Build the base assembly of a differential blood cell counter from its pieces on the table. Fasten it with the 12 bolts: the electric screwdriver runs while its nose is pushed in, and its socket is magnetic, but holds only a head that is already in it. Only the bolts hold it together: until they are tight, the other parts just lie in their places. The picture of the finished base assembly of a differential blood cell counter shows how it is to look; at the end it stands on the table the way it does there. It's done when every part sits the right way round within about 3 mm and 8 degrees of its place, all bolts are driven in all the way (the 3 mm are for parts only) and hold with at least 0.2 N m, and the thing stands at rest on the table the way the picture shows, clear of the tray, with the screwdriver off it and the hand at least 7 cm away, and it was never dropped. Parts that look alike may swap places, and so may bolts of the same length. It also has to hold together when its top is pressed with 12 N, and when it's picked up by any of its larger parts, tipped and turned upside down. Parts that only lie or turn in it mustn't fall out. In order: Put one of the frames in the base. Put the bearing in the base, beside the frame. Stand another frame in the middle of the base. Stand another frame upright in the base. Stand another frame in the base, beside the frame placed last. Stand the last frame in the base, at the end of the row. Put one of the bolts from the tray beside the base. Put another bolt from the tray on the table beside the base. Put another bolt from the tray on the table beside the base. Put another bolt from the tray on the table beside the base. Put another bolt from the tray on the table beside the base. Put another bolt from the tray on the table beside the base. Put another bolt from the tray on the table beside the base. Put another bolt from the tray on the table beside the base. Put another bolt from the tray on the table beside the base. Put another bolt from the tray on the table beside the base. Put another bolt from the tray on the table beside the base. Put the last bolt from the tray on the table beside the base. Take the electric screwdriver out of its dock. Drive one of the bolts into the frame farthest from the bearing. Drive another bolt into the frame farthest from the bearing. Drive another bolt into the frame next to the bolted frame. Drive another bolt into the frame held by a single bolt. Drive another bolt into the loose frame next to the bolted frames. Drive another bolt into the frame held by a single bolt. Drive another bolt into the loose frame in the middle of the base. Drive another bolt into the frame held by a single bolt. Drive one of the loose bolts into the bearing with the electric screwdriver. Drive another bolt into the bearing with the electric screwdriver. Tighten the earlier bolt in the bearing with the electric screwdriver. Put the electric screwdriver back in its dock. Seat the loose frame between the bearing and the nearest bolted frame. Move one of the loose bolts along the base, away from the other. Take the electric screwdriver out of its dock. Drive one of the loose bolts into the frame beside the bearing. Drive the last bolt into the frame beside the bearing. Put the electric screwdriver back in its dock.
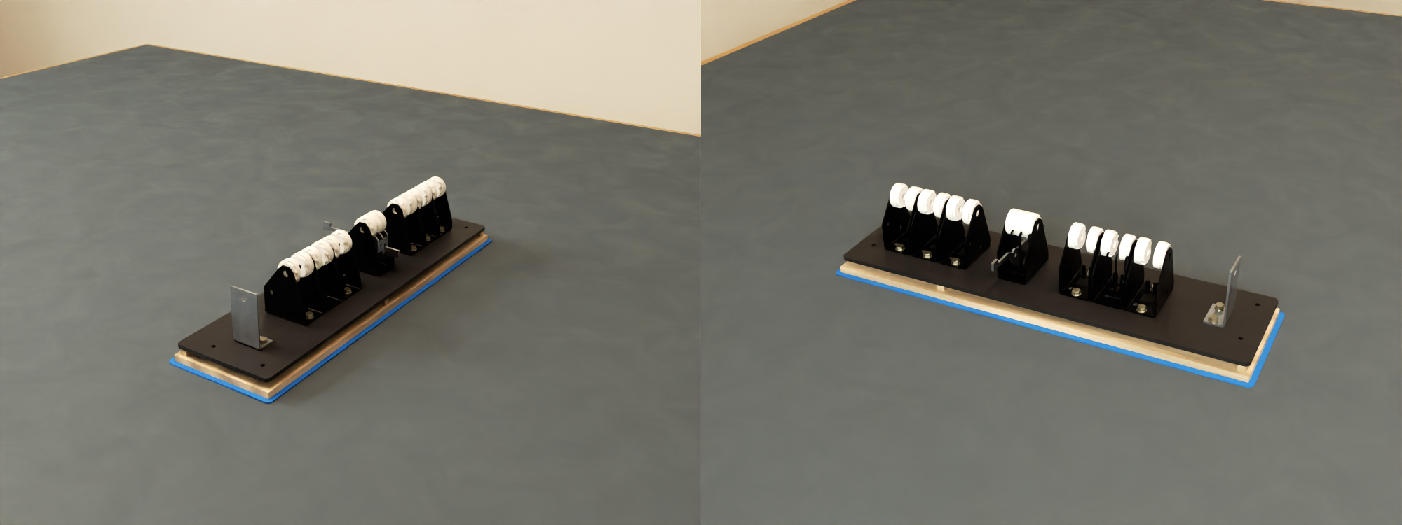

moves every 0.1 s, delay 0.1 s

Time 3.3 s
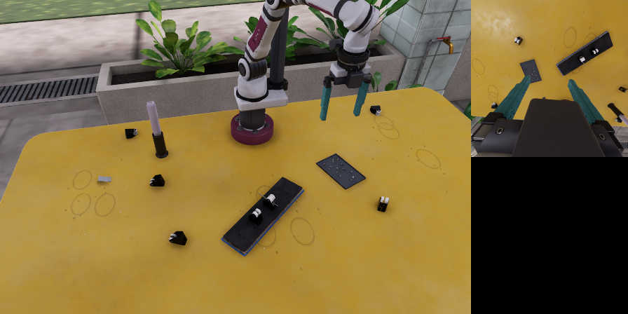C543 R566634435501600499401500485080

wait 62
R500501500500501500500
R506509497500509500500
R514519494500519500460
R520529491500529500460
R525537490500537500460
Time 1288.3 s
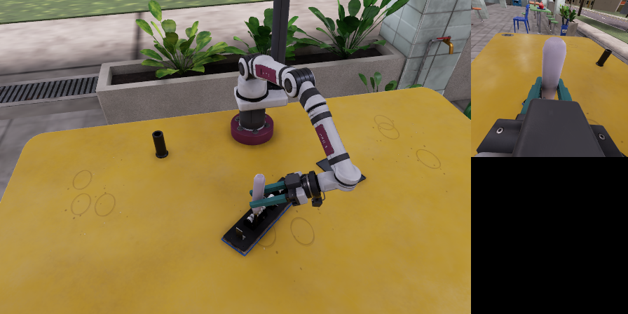C543 R505678404407536505505500600029

hold
hold
hold
hold
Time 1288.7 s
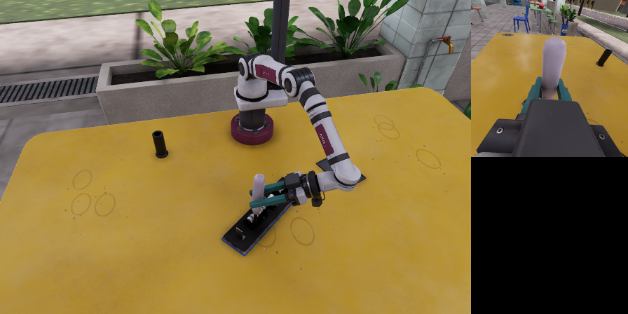C543 R505678404407536504504500600029

hold
hold
hold
hold
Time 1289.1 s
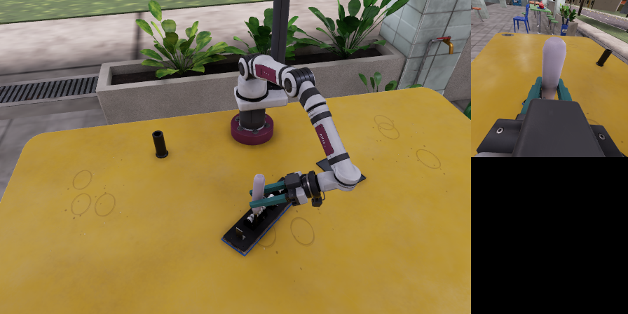C543 R505678404407536504505500600029

hold
R499500501
R499499501
R500499501
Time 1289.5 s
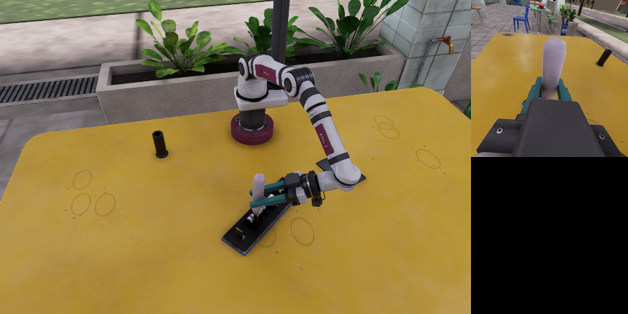C543 R505677404407536505505500600029

R500499501
hold
hold
R500500501
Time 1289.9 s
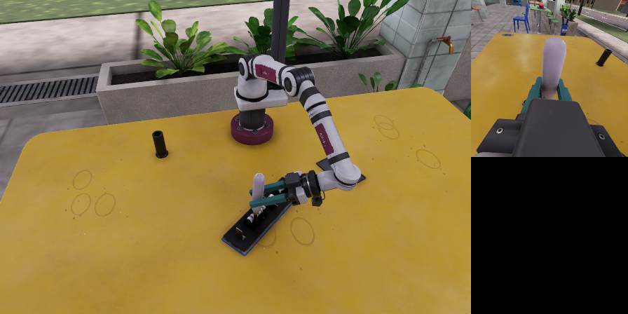C543 R505677404407536505505500600029

R500502501
R499503501
R499504501
hold
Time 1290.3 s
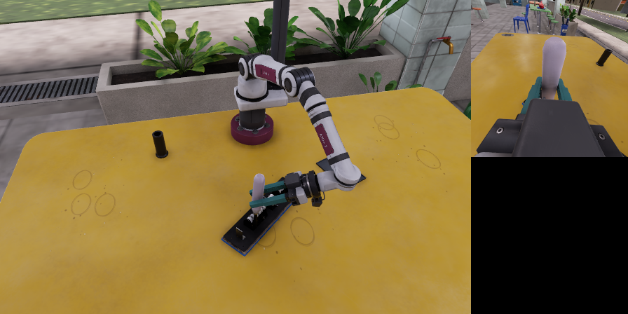C543 R505678404407536505505500600029

R499503501
hold
hold
hold
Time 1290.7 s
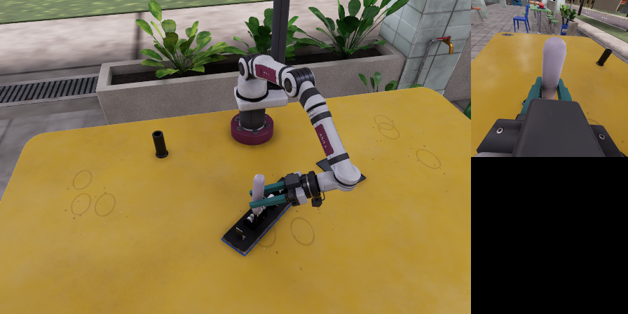C543 R505678404407536505505500600029

hold
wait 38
R499498501
R501489500
R502477498
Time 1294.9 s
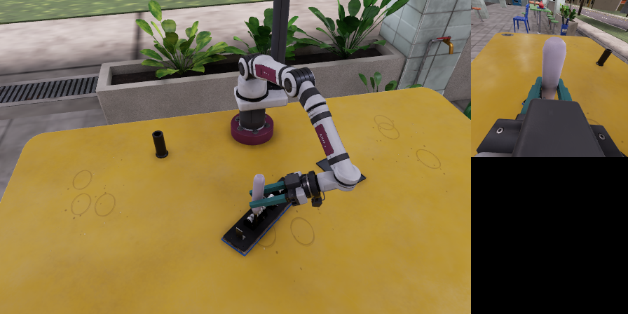C543 R505677404407536505505500600029

R503465496
R498462497500502501500
R486467502500504501500
R472476507500507501500
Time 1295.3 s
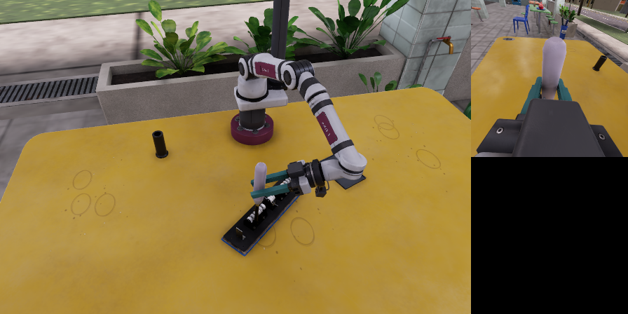C543 R505663404407536507507499600029

R460486512500511500500
R454493516499514500500
R453495520499514500500
R453496523500514500500
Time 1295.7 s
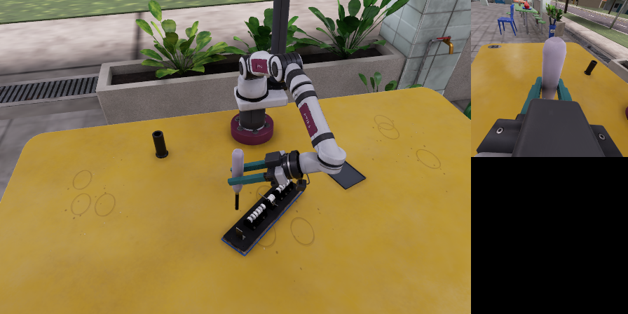C543 R490658408409537519521500598029

R454495525500515500500
R455495527500515500500
R457496529500515500500
R459496533499515501500
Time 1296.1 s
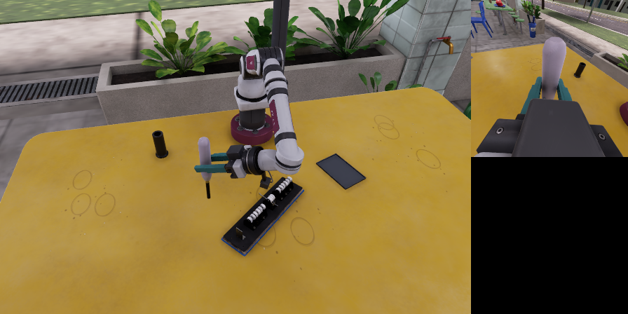C543 R469656419416537539541500591029

R461494537499515501500
R463493538500515500500
R464496540500516500500
R466497542500516500500
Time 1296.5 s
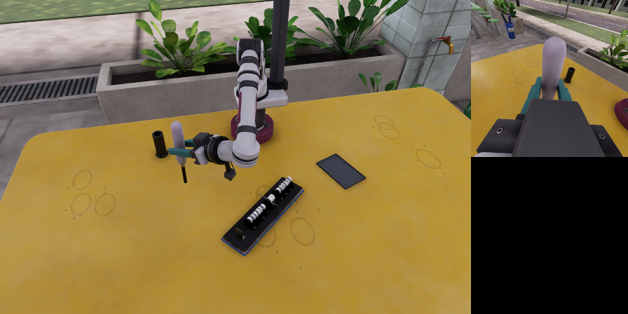C543 R452653435426538556561501579029

R470495541500516500500
R472494542500516501500
R473495546500516501500
R474495548499516500500
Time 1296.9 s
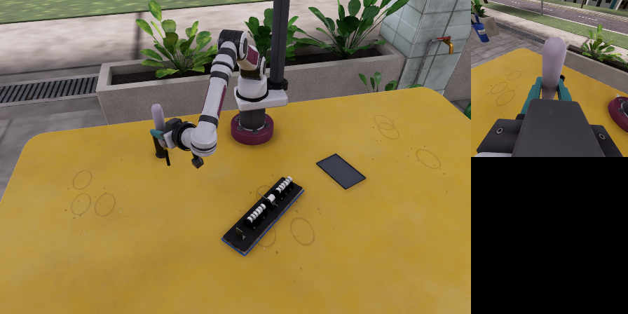C543 R438651453442538572578501563029

R477495548499517500500
R481495549500517501500
R485494550500517501500
R488495551500517500500
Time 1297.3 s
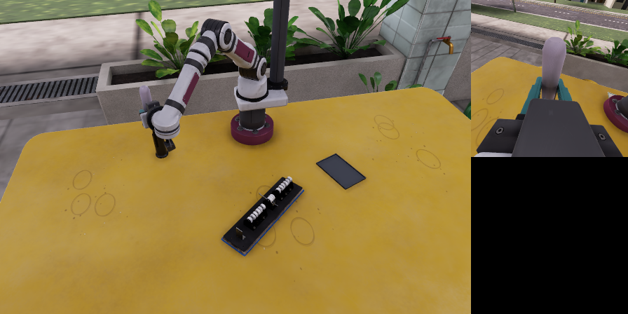C543 R428649475461539583591502541029

R492497550500517500500
R495503542501514501500
R498513525501508501500
R500516509500503500500
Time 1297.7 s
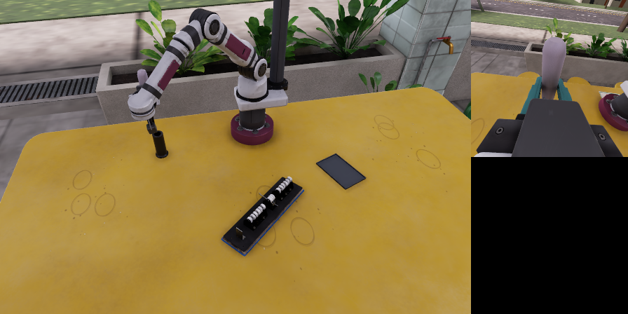C543 R425649496482539590598502518029

R501510502
hold
R500500500
hold
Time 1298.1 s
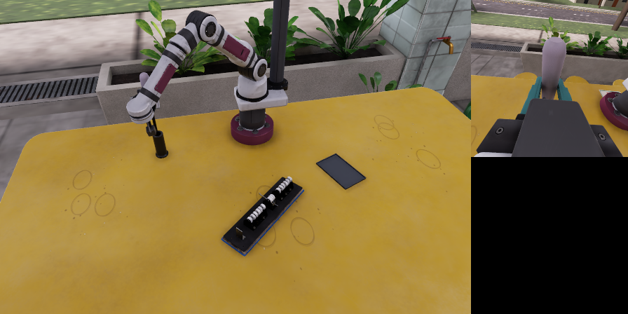C543 R425653498485539591599502516029

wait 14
R500502500
R501509501
R502517502
R501525501
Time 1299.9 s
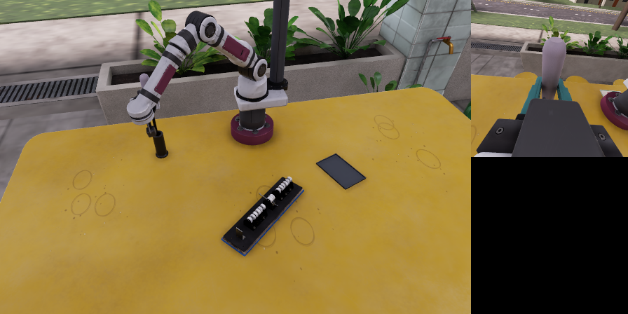C543 R425655498484539591599502516029

R500529500
R501529500
R501526500
R500520499
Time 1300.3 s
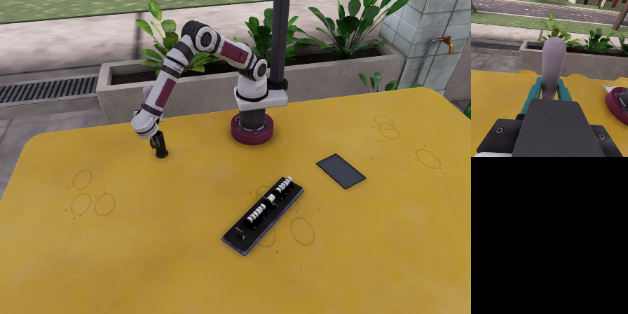C543 R425667499485538591599502516029

R500514499
R500509500
R500505500
R500503500
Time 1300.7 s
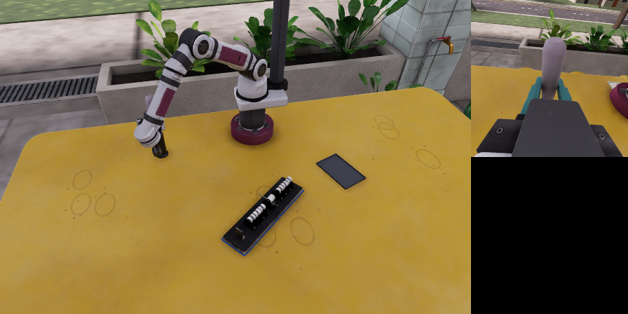C543 R425674499484539591599502516029

R500502499
R500501500
R500501500
hold
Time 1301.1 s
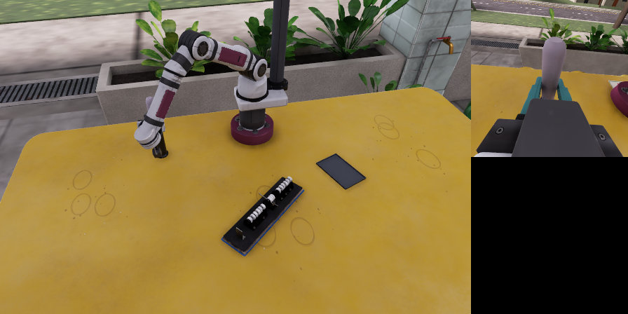C543 R425675499485539591599503516029

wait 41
R500500500
R500502501
R500504501
R500504501
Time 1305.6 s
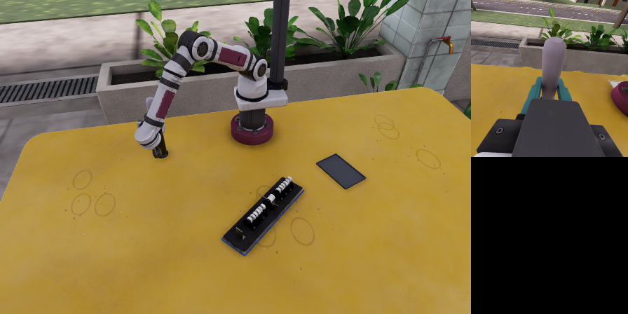C543 R425676499485539591599503516029

R500503500
R500502500
R500502500
R500503500
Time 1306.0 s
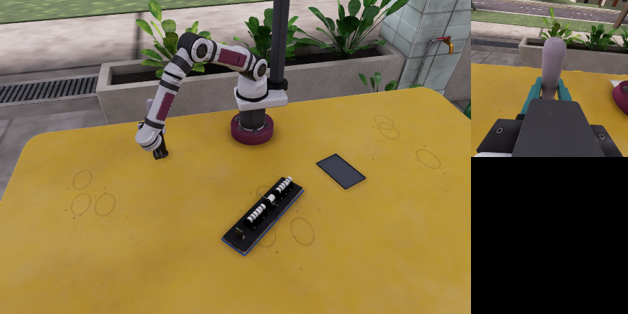C543 R425678499485539591599503516029

hold
R499501499
hold
R500501500
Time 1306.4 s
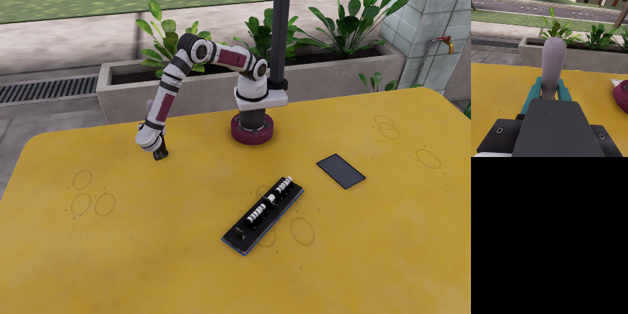C543 R425679499485539591599503516029

R500501500
hold
R500500500
hold
hold
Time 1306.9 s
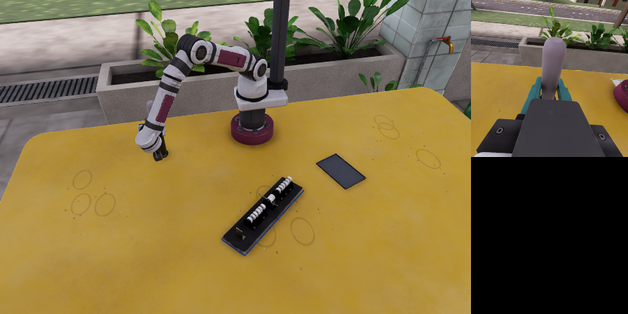C543 R425680499485539591599503516029

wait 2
R500500499500500500521
hold
R500500500
hold
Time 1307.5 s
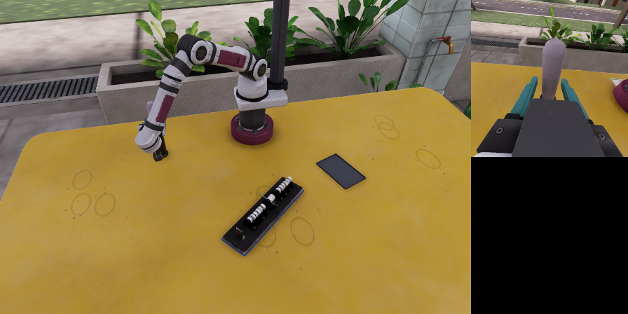C543 R425680499485539591599503516050

hold
R501500496
R502499490
R503498482
R504497476
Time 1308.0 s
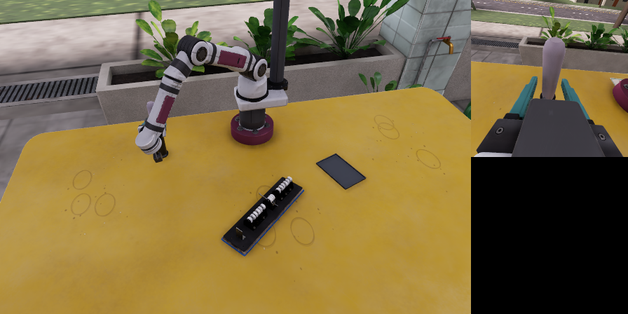C543 R426679496484539591599502516050

R505498475
R506499478
R505500485
R502500493
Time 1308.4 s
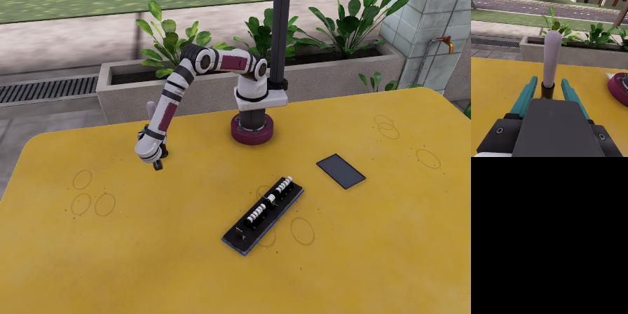C543 R428678486484539591599502516050

hold
hold
hold
hold
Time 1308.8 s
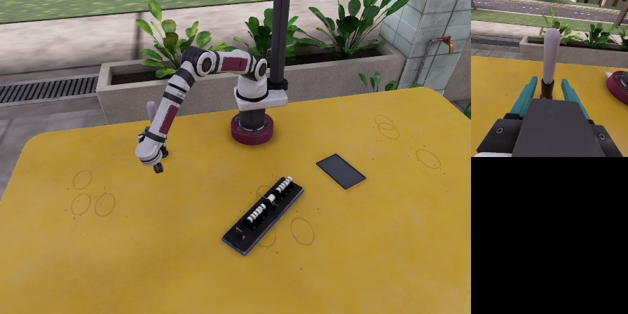C543 R428678484484539591599502516050

hold
hold
hold
hold
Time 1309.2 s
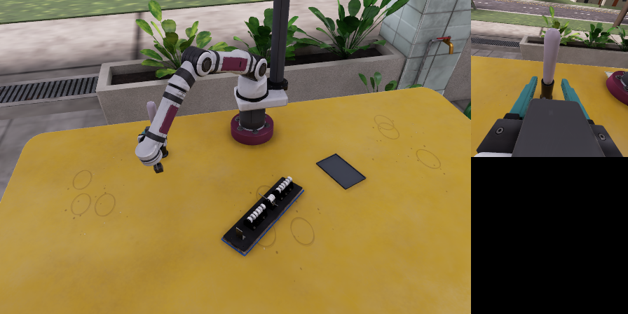C543 R428678484485539591599502516050

hold
hold
hold
hold
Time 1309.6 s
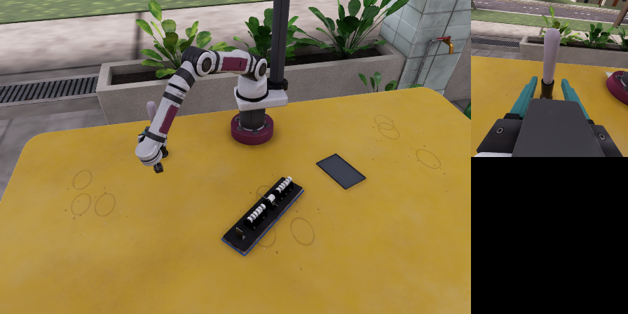C543 R428678484485539591599502516050

done
